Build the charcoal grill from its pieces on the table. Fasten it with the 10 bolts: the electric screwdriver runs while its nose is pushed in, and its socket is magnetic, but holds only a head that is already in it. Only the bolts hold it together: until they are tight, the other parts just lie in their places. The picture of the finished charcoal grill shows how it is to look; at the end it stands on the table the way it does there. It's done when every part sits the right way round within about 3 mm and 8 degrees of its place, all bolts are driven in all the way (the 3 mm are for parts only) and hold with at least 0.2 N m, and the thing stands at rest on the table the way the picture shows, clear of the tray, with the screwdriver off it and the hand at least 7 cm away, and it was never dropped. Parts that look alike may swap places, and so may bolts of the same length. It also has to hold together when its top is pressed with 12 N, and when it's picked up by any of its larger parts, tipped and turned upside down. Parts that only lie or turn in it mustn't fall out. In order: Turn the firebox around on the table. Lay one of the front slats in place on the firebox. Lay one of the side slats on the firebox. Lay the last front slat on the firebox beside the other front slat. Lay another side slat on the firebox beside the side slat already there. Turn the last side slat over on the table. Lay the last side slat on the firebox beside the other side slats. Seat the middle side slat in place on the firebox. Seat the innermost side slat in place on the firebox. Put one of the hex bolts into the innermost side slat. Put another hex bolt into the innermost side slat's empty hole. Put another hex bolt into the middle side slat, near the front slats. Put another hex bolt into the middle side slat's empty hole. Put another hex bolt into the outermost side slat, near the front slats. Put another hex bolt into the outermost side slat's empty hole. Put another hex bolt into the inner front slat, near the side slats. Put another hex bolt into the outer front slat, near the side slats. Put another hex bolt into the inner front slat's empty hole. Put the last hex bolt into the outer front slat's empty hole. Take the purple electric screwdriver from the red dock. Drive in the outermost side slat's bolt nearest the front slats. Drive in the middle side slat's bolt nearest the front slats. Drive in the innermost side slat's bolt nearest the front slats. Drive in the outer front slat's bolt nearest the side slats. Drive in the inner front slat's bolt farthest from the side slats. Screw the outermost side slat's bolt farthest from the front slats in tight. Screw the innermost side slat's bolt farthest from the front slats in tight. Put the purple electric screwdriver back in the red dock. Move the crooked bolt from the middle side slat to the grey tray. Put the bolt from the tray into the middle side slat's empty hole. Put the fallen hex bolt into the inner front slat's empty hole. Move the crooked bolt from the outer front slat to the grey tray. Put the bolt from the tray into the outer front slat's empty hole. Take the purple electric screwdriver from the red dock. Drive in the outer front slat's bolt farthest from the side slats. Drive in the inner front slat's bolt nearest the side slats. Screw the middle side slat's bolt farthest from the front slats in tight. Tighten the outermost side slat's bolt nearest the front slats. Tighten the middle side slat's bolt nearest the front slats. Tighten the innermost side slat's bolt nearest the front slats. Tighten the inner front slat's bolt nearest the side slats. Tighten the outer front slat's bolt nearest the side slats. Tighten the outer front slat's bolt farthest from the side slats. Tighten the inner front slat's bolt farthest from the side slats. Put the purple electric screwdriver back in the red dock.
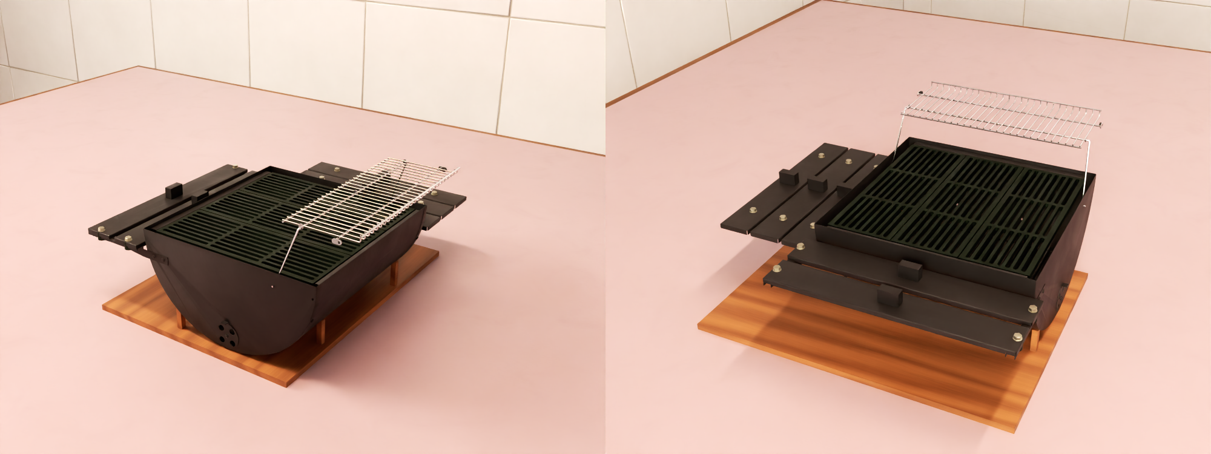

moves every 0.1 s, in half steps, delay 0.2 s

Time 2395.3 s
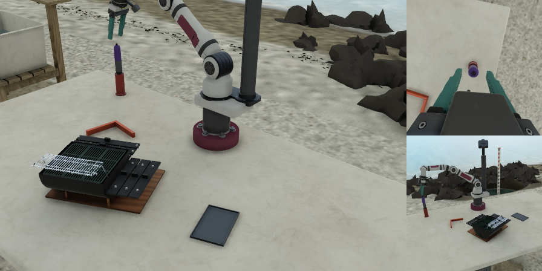C529 R410646720478597514556501583050

done
